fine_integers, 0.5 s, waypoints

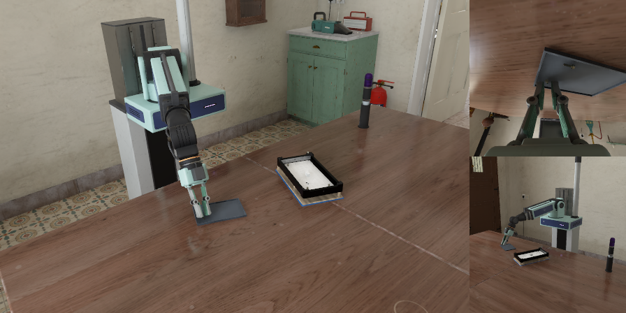R 591 -203 26, 50 -11 -86, 9 99 -8, 13. Base. Camera 1396 -670 658, -72 53 -44, 61 79 -5
59057,-20335,2588,874,26101,-1350,1291,0,0,0

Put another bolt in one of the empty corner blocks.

59036,-20343,1973,875,26109,-1326,1083,0,-9,0
